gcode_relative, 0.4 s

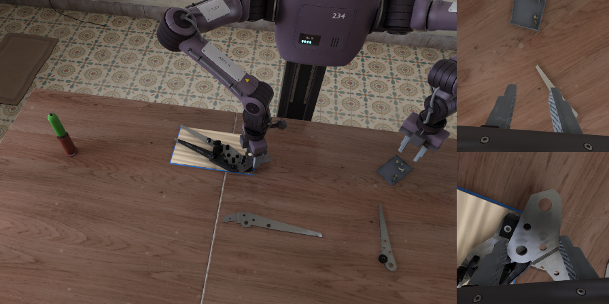R 397 -166 101, 0 0 -100, 90 44 0, 62. L 424 292 255, 0 0 -100, 59 81 0, 38. Base. Camera 1149 -153 1170, -58 -7 -81, -14 99 1

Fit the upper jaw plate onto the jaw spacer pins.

T1 G91 G1 X-9.2 Y-17.2 Z5.4 A0.1 B0.2 C31.7 S51.6
T2 G91 G1 X0.0 Y-0.4 Z0.1
